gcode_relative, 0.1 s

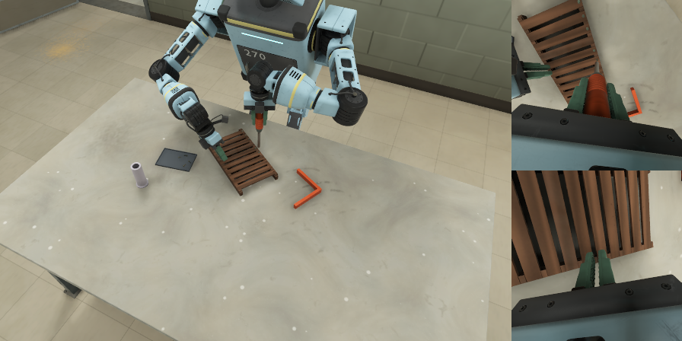R 485 -11 58, 0 48 -88, 47 78 42, 8. L 377 94 200, 0 -1 -100, -41 91 -1, 30. Base. Camera 1301 524 1118, -58 -28 -76, -43 90 0

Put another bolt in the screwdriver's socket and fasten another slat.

T1 G91 G1 X1.8 Y-6.1 Z-0.2 A-1.8 B-3.7 C8.2 S9.0
T2 G91 G1 X0.0 Y0.0 Z0.0 A0.0 B0.0 C0.0 S0.2
